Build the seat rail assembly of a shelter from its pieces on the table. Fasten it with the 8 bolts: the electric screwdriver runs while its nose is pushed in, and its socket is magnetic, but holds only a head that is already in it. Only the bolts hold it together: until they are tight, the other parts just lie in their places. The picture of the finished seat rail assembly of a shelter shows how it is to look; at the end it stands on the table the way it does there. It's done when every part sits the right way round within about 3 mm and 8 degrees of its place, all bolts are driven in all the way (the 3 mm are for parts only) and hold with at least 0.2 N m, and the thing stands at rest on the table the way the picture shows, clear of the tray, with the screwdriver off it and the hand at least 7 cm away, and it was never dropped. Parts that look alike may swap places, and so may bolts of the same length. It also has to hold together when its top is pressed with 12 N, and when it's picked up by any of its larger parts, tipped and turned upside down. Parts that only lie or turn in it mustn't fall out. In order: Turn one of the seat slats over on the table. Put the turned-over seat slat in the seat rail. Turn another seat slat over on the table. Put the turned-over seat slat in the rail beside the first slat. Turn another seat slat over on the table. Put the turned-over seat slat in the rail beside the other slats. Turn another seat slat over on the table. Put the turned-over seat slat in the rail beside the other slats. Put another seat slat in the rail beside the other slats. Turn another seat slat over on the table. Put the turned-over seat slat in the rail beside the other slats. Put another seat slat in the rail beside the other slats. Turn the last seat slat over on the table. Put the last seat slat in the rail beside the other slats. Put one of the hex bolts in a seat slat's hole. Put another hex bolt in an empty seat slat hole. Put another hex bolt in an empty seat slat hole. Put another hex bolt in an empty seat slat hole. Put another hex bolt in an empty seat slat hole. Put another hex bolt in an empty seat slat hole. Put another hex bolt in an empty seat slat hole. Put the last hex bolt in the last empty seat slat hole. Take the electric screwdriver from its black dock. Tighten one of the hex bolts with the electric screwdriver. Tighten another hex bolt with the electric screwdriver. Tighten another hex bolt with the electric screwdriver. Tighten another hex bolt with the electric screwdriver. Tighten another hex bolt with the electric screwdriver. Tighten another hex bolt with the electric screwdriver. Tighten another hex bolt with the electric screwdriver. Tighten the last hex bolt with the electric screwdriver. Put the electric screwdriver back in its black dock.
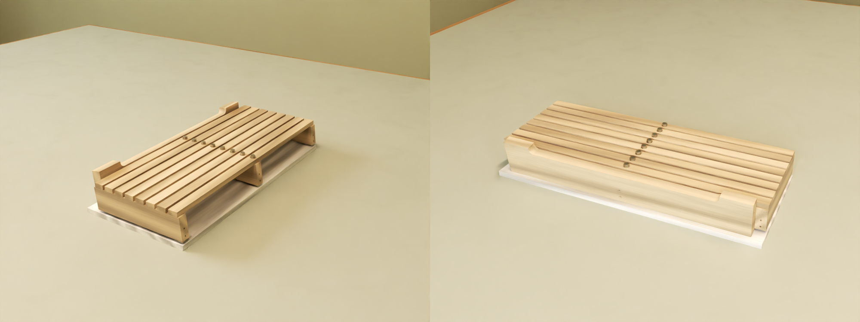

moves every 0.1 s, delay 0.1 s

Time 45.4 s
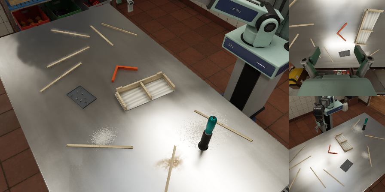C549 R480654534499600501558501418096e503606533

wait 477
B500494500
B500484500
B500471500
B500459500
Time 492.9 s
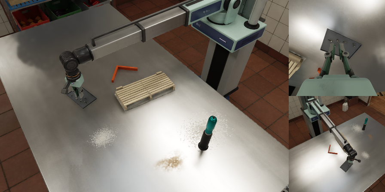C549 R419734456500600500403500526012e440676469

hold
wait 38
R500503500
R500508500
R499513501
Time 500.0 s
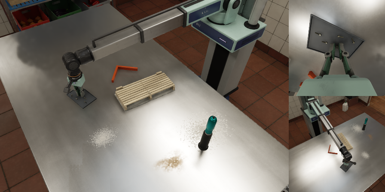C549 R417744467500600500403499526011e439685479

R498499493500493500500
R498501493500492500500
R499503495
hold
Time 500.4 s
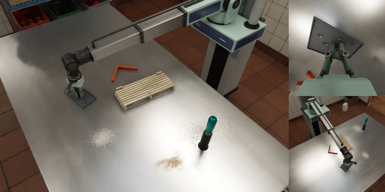C549 R417744465500600500402499519011e438685477

R500501499500499500500
R500501500500499500489
hold
R500498500
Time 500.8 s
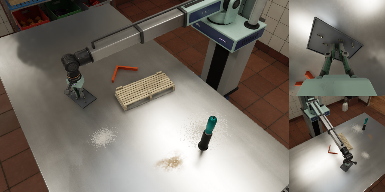C549 R417744465500600500402500518007e438685477

R499501500
hold
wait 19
R501493500
R503483499
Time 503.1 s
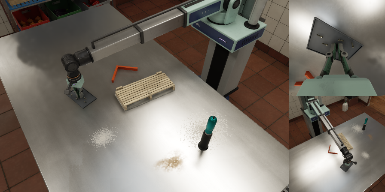C549 R416744465500600500402499517006e438685477

R512471500499499500500
R523464502497498499500
R538469503489492494500
R550479502479486490500
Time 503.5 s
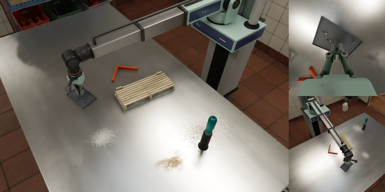C549 R420736465500600499401500516006e441678478

R559488502472482488500
R565491503470482488500
R569492504470483489500
R572491505470484491500
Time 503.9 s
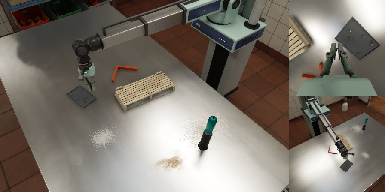C549 R441730466516594471401515494006e456676496

R573491504469485492500
R574491505469486493500
R572492505468487494500
R571492504468489495500
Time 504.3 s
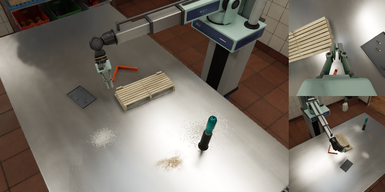C549 R466728467531577444406517471006e472682511

R570492504468491496500
R569491504468492497500
R566491503467494497500
R561493502466496497500
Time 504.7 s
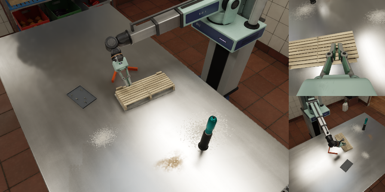C549 R490725468541551424410507456006e491693523

R550502501473498497500
R539512501482498498500
R524518501
R512519501
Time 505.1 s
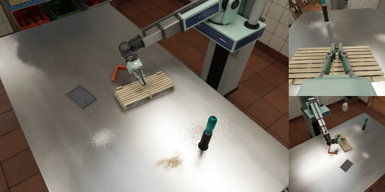C549 R505726469544527415412497453006e502703527

R504514501
R501508500500500500500
hold
R500501500
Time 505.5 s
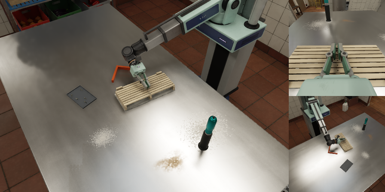C549 R508731469545524414412496452006e504709528

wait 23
R500501500
R500502499
R500504499
R499504499499500499500
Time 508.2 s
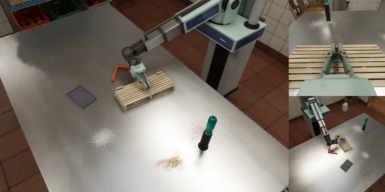C549 R508731469545524414412496452006e504709528

R499504499
R499503499
R499503499
R500502500
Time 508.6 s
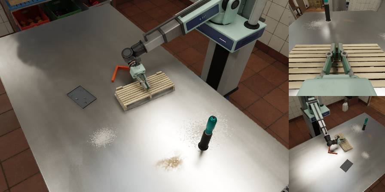C549 R508733468546523414412496452006e503711527

R500502500
hold
hold
hold
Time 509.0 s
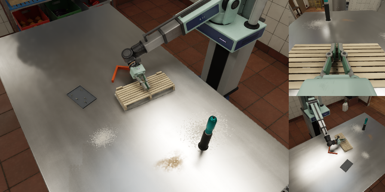C549 R508733468546523414412496452006e503711527

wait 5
R500501500
R500502500
R500503500
R501503500
R501503500
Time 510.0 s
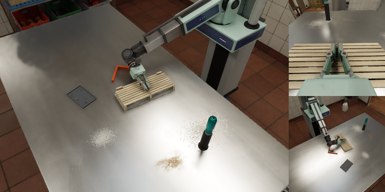C549 R508734468546523414412496452006e503712527

R500502500500500500515
R500501500500500500507
hold
R500500500
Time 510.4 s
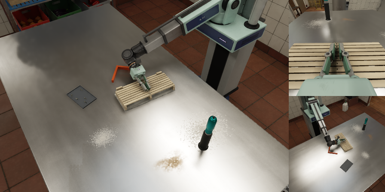C549 R508735468546523414412496452019e503712527

hold
hold
hold
R500497500
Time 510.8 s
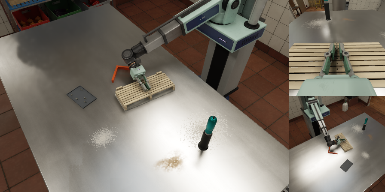C549 R508735468546523414412496452013e503712527

R500493500
R500490500
R500490500
R500493500
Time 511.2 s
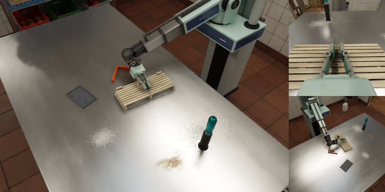C549 R508732468546523414412496452013e503710527

hold
hold
R500499500
hold
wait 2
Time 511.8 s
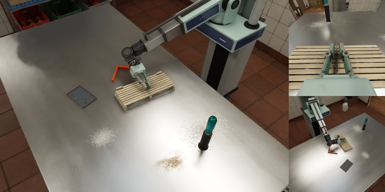C549 R508731468546523414412496452013e504709527

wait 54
R500498500
R499490499
R495480498
R484469497
R476466497500499504500
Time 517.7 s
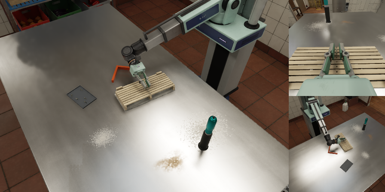C549 R507727468546523414412496452013e502704527

R474473498498495517500
R478485498496491530500
R482494499494487539500
R482498499493484542500
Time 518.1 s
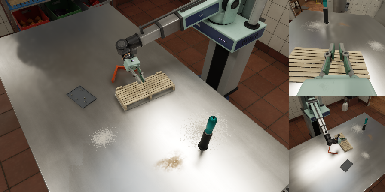C549 R499718467545531416418476447013e495694525

R478501499493482543500
R472503498494480543500
R468504498495478542500
R467505498495477541500
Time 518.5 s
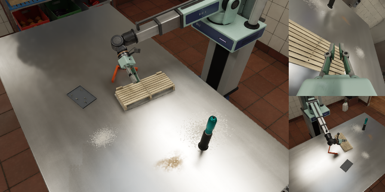C549 R491719467543547423454438436013e488687520

R466506498496475540500
R466507498496474540500
R465507496497472539500
R464506496498470537500
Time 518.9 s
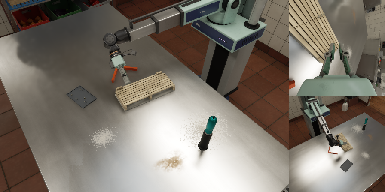C549 R481720466539561431499426433013e481682516

R463505497499468536500
R463504498499467534500
R464503498500465533500
R465503497501464532500
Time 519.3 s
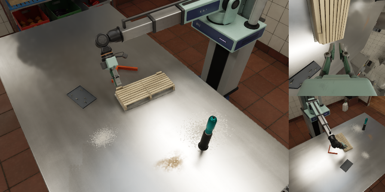C549 R469722465532575443553436445013e472677509

R465505497502463530500
R464505498502462529500
R462505499503461527500
R462505499504460525500
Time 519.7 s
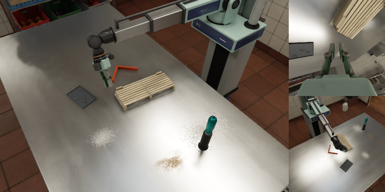C549 R455723464524588459592466481013e462672499

R462505498505459524500
R462505497506458522500
R462506496508457520500
R461507496509457518500
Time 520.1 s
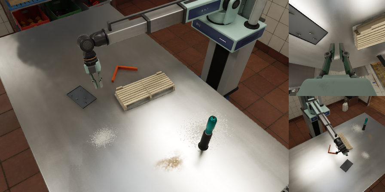C549 R442725463515595474596493527013e454670489

R463507496510456517500
R466506497510456515500
R474505497511456513500
R479507498511461510503
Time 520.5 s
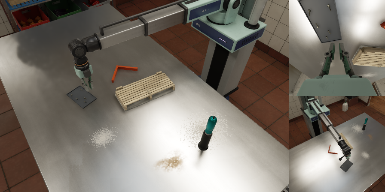C549 R430727462505599491570503571013e448670479

R481514498508474506500
R482520499504487503500
R486521499501496501496
R492516500
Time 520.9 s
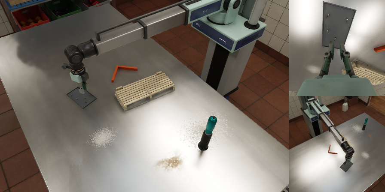C549 R425731462500600500547500588016e445673475

R497508500
R499504500
hold
hold
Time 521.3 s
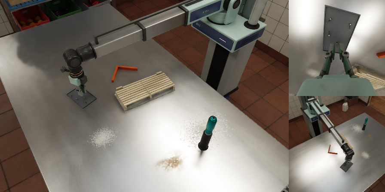C549 R422735461500600500546500589012e443677475

hold
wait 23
R500505500
R499509500
R499514500501500501500
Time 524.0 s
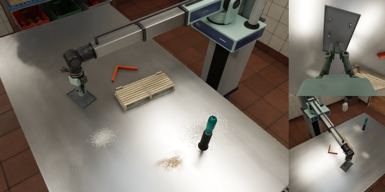C549 R422736461499600500547500589012e443677475

R498515500
R499514500
R499512500
R499510500
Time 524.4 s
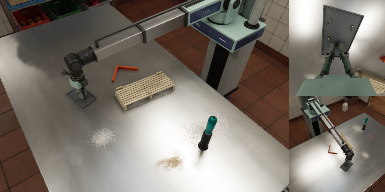C549 R422741461499600501547500589012e443682474

R500509500
R500507500
R501505500
hold
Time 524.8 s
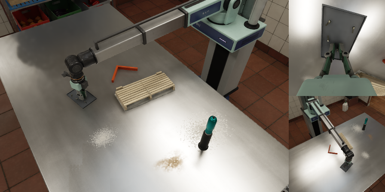C549 R422744461499600501546500589012e443684474

hold
R500501500500500500494
R500501500500500500494
R500501500500500500494
R500501500500500500494
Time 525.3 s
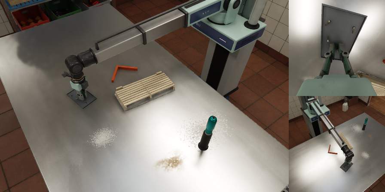C549 R422744461498600501547500589007e443685474

hold
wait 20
R501496501
R501487501
R508475501
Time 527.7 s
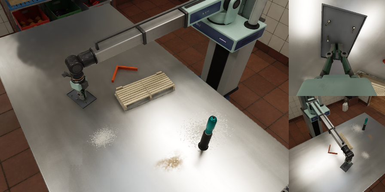C549 R422744462499600501547500589006e443684475

R518464502500501500500
R524466502497510497500
R523476502493524493500
R520488501490536490500
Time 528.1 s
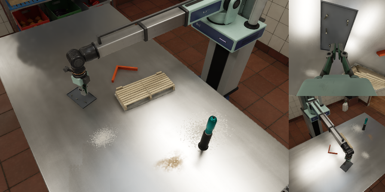C549 R428733462500600499552501585006e448674477

R520494501489542487500
R524496502489543485500
R528496504490543483500
R532496504492543481500
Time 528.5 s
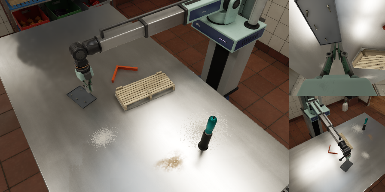C549 R434731462509599486582501557006e450674483

R535495504493543480500
R535495504494542478500
R535494504495541476500
R535495503496540474500
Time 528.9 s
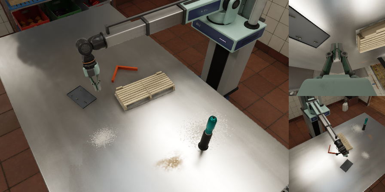C549 R446729464521592467598480505006e457676496

R536496504497539472500
R536496504498538471500
R535496505499537469500
R535495504500535468500
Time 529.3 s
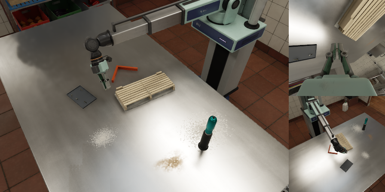C549 R457728465529584454583454468006e462678503

R535496504501534466500
R536496505502532465500
R536496505502531464500
R536495506503529463500
